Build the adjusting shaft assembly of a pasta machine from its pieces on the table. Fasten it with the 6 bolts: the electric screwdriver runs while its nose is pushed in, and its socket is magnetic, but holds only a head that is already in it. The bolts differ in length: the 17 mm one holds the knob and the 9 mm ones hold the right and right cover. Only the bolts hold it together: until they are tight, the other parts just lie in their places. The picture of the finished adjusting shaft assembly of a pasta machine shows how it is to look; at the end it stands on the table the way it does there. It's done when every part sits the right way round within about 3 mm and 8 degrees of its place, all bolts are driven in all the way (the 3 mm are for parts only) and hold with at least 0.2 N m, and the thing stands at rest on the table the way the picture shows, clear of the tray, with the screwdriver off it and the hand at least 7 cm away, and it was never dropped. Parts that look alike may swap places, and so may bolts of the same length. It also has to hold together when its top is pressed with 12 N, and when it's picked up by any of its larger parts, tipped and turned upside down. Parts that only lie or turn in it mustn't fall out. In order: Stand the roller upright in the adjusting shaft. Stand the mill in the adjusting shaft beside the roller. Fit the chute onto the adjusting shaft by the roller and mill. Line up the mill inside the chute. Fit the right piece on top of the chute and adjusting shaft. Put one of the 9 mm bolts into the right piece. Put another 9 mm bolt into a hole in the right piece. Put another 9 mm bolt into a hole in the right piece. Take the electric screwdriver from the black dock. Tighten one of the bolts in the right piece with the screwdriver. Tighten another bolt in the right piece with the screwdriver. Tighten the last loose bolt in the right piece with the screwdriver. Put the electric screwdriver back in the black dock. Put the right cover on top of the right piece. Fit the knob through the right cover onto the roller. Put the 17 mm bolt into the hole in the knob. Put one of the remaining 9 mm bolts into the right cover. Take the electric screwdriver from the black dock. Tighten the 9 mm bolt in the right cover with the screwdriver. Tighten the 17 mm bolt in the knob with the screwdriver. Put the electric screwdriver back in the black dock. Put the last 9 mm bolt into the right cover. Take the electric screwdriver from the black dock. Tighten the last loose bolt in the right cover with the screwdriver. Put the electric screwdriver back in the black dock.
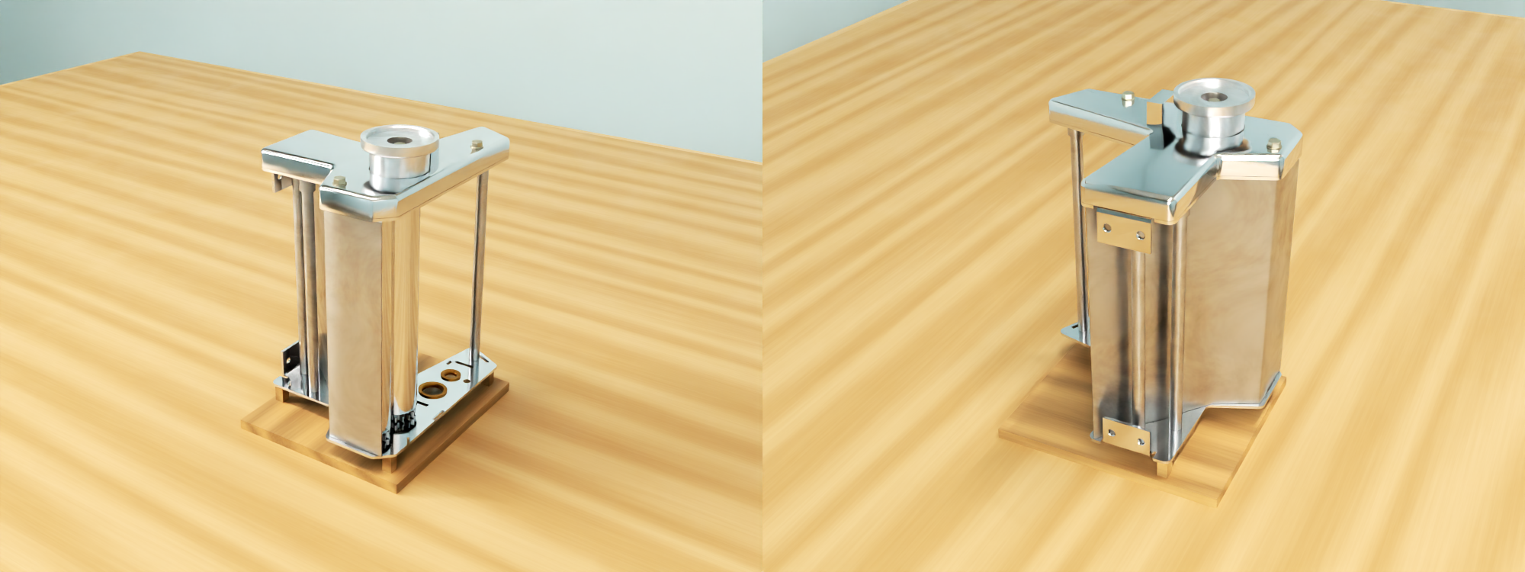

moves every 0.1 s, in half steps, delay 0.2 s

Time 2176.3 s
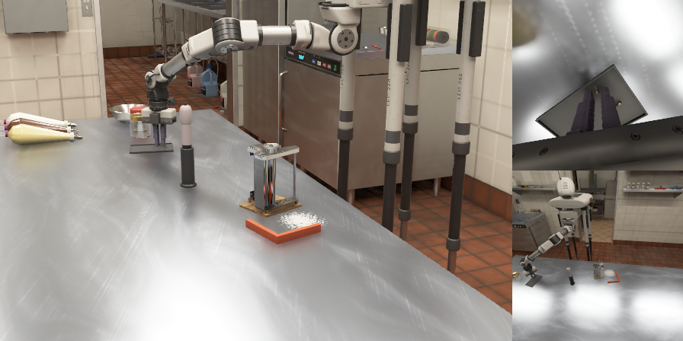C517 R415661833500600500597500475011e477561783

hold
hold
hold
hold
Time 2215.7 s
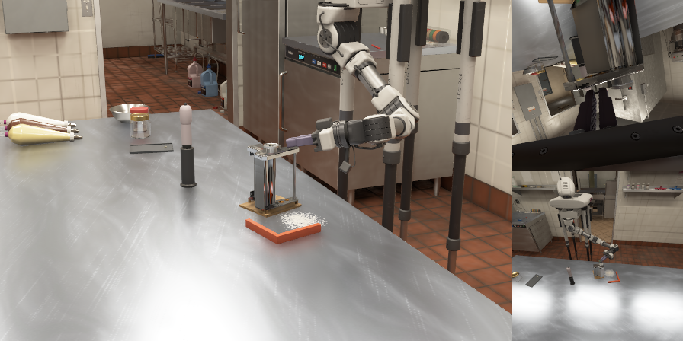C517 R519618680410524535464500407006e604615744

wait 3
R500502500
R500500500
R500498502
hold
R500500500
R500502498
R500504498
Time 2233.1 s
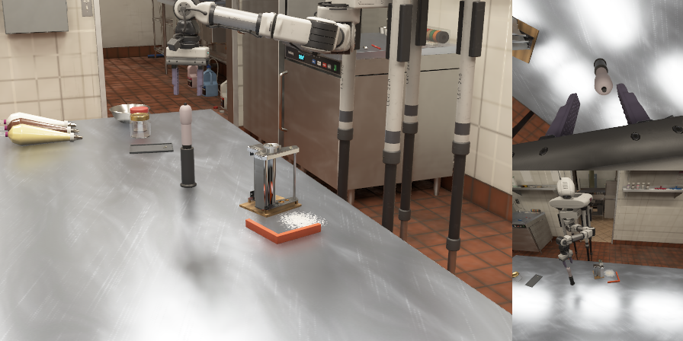C517 R451596727498600493401499514055e540554722

hold
hold
hold
hold
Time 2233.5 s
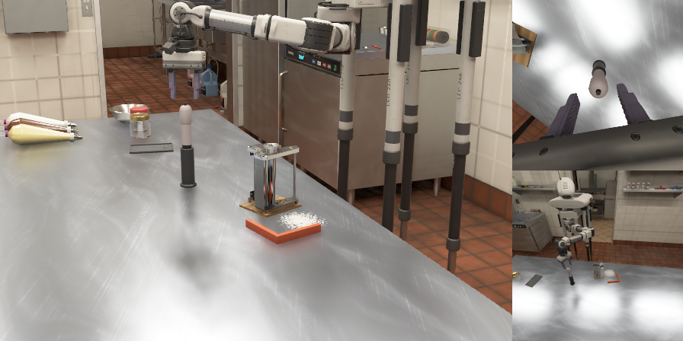C517 R449598727499600492401500516055e538554722

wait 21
R500512500
R500528500498500500500
R500544500
R498550500
R498554500
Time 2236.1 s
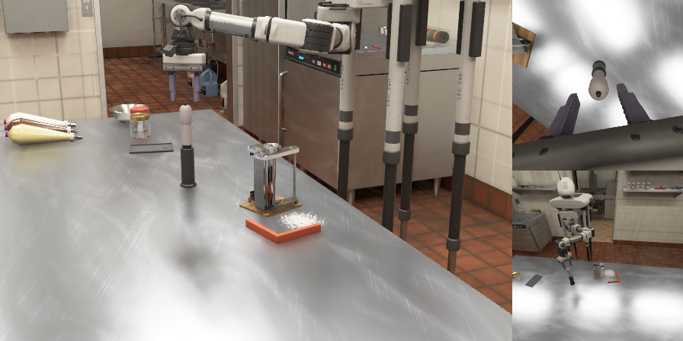C517 R449601727499600491401500516055e539555722

R500556500
R502550500
R502540502
R502524502
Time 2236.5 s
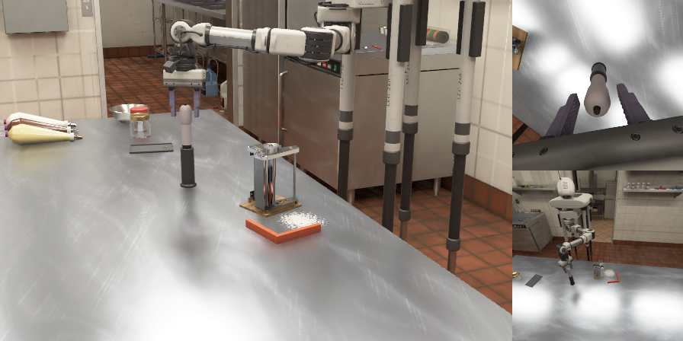C517 R449612727499600491401500516055e539561721

hold
hold
R500498500500500500460
R500498500500500500460
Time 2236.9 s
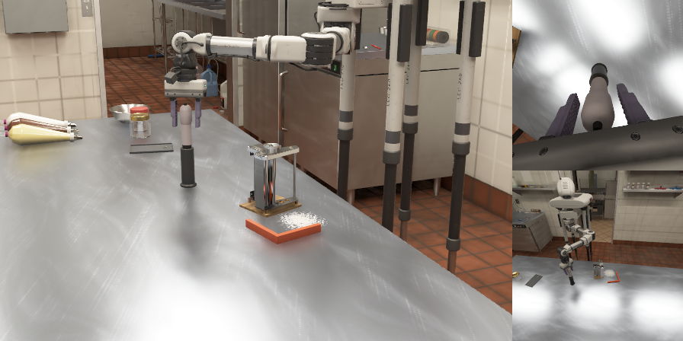C517 R449618728499600491401500516055e540564721

R500500500500500500460
hold
R500500500500500500460
R500500500500500500490
R500500500500500500490
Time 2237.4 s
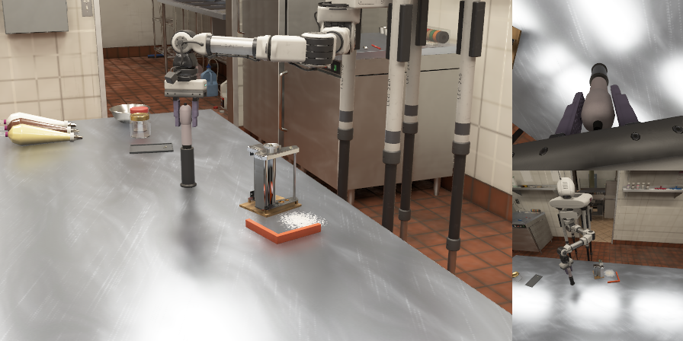C517 R449618728499600491401500516035e540564721

R500500500500500500490
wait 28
R500492500
R500474500
R500454500
R500444500
R500442500e498478502
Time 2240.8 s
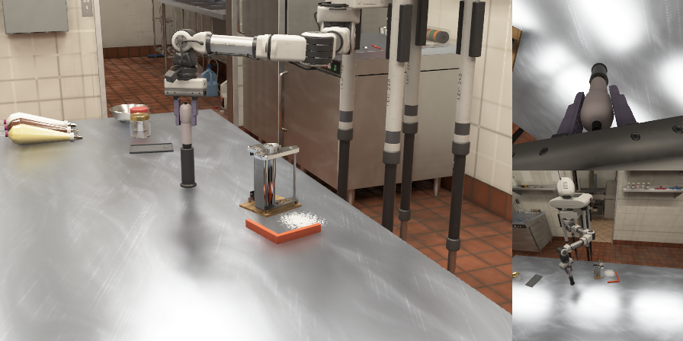C517 R449616728499600491401500516035e540562721

R502442500
R502436502
R502422502
R504410500e500432510
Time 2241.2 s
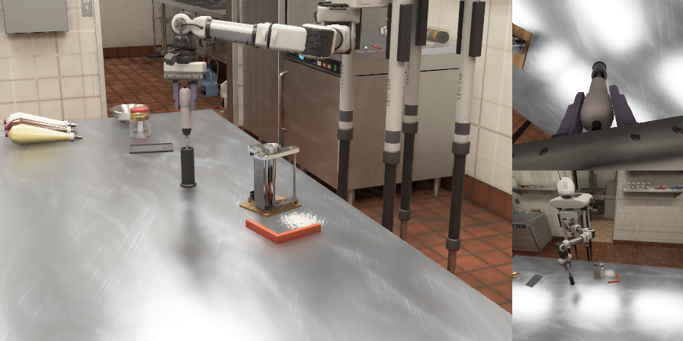C517 R449604728498600491401500516035e539557722

R508402494
R516398485
R527400479
R543412469
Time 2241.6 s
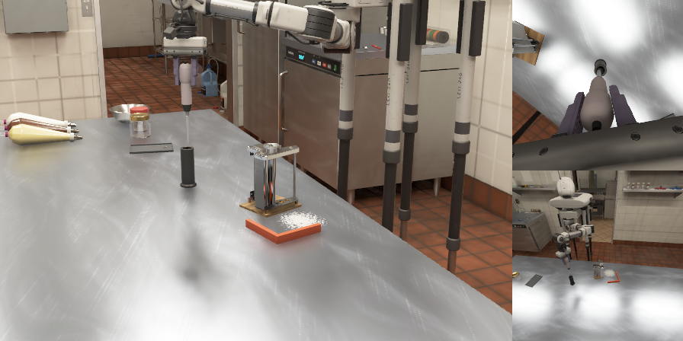C517 R450586727499600491401500516035e539545723

R561434456
R574458446
R582480439
R586492437e580498493
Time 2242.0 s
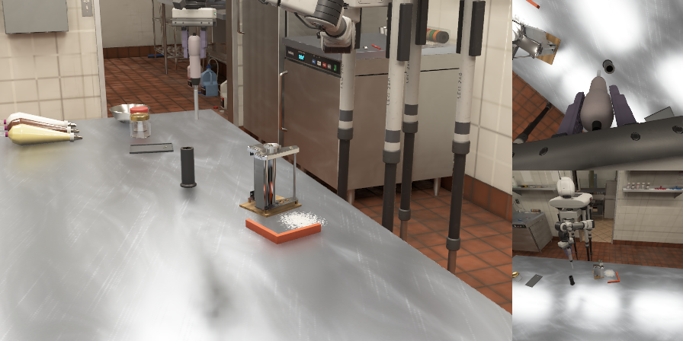C517 R459568721498600491401500516035e546537724

R586498437e584482503
R588498437
R588498437e576496505
R588500437502500500500
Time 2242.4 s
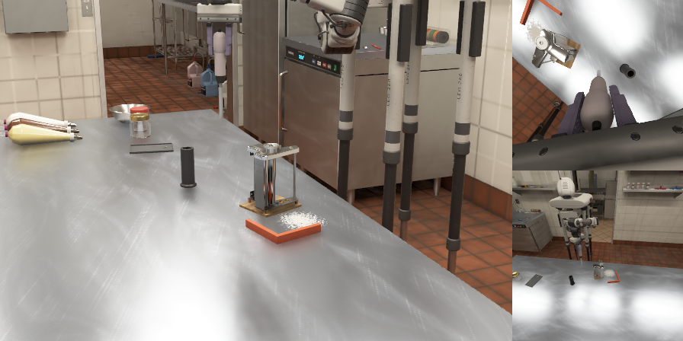C517 R477565707498600491401500516035e564535723

R588500437
R588500437
R588500437
R586502439
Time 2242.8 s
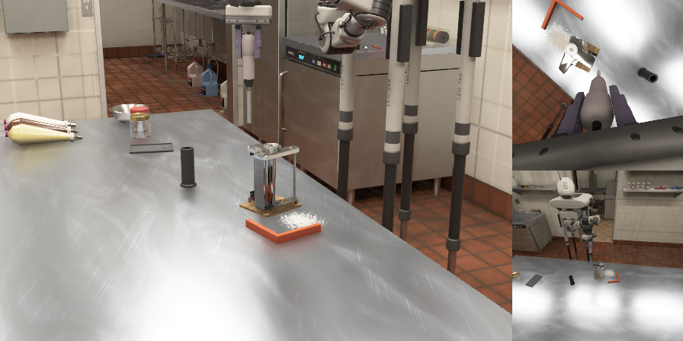C517 R497565694498600492401500516035e579536724

R578510443e547498514
R563520454e539488517
R541524471
R520520485
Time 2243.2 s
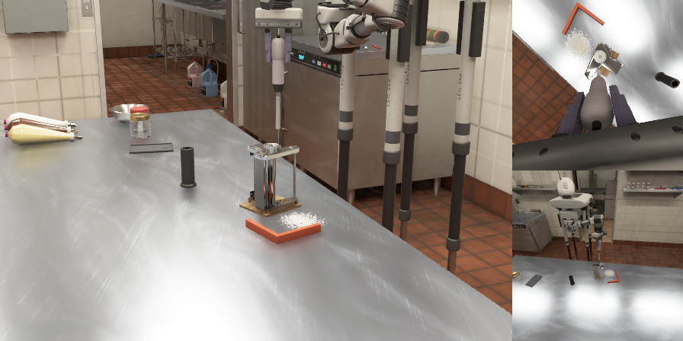C517 R515567681498600492401500516035e591538726

R506510496
R502502500
hold
R500498500
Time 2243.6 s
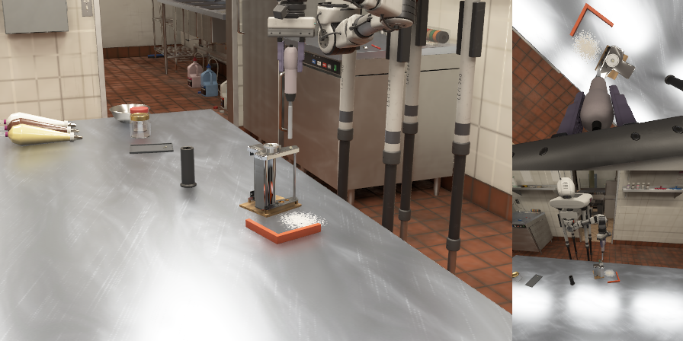C517 R520571676499600491401500516035e595538728

hold
hold
hold
hold
hold
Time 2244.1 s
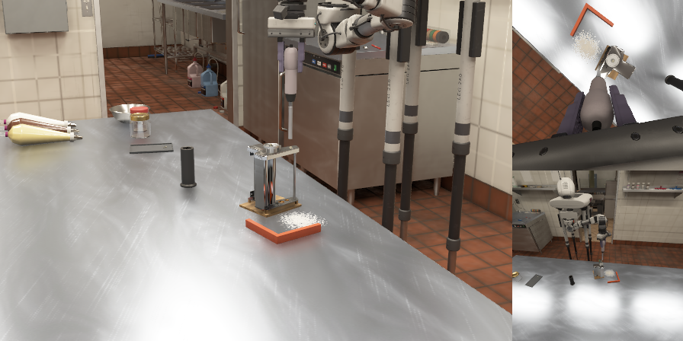C517 R520571676499600491401500516035e595538728

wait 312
R500500508496500498500
R497506518492500496500
R495510528488500496500
R495514532486500496500
R497516528488500496500
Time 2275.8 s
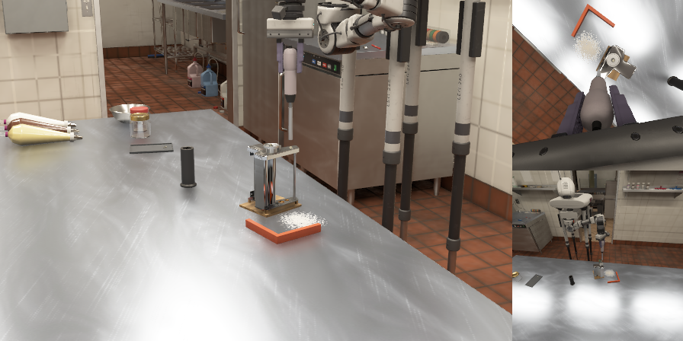C517 R520572679500599487401502516035e596538728

R497518520492500498500
R498514512494500498500
hold
R500498502500500500500
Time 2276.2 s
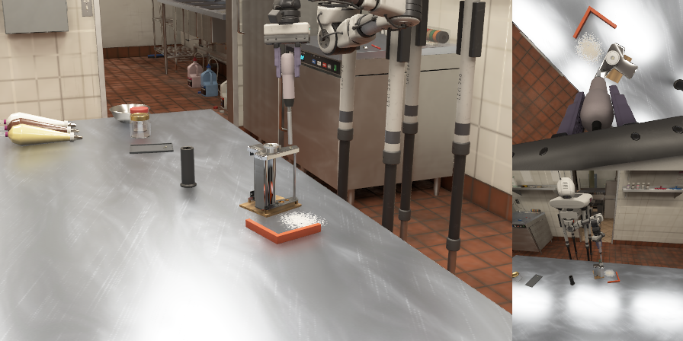C517 R519576684502598479401506516035e600537730

hold
R500498500
hold
hold
hold
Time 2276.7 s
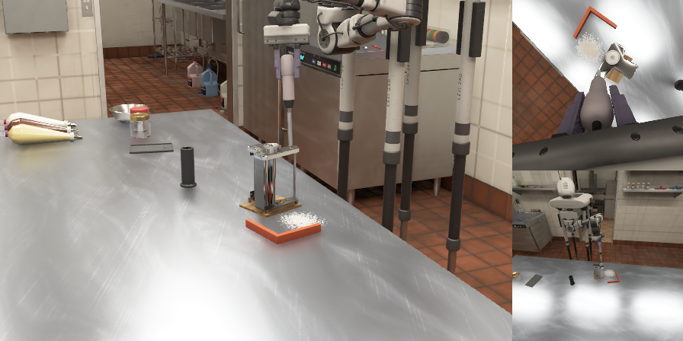C517 R519577684502598479401506516035e600537730

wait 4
R500500500
R500502500
hold
R500500500
R500502500
R500502500
